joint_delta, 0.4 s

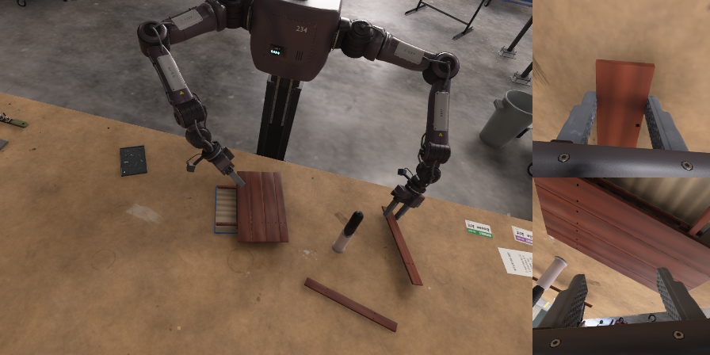R joints 81 43 -102 89 -42 21 6, 523 -59 144, 0 64 -76, -73 -52 -45, 68. L joints 66 86 -106 80 -28 21 -69, 433 531 45, 38 -25 -89, -27 89 -37, 47. Torso joints 760. Base. Camera 1227 84 1038, -64 -4 -77, -21 97 12

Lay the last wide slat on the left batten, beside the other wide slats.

R432565492498700654310500 L425530489601665574574491 T501 B500500500
